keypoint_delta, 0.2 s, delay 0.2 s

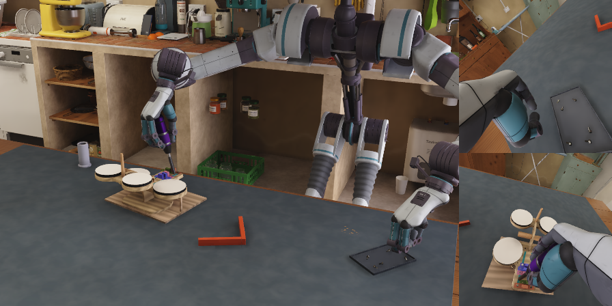R -203 596 1622, 25 97 0, -76 19 -62, 25, tips 22 36 153, 33 81 154, 9 82 153. L 443 716 1159, 0 100 0, 78 0 63, 0, tips 24 -44 134, 27 -72 136, 9 -54 93. Base. Camera 1547, 0 37 93, 100 0 0

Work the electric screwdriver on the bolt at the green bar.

R500500500489503491512497509t502526492i498488496m499486494 L501500500t500500500i500500500m500500500 B500500500
